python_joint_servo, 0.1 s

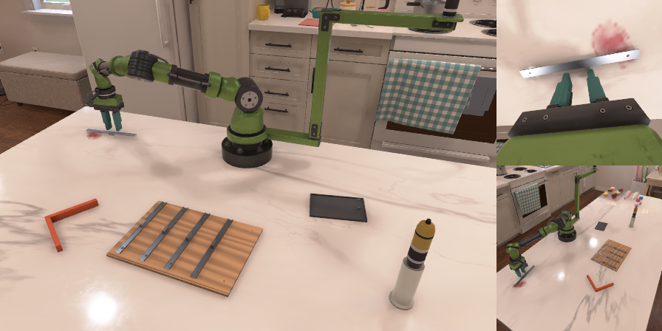R joints 59 69 -64 72 35 88 27, -3 -534 23, 0 0 -100, 11 -99 0, 31. Camera 988 351 632, -79 -28 -54, -33 95 -1
arm.servo_j([1.022, 1.205, -1.114, 1.255, 0.618, 1.528, 0.463])
arm.gripper.move(0.031)

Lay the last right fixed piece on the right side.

arm.servo_j([1.016, 1.221, -1.116, 1.266, 0.641, 1.515, 0.460])
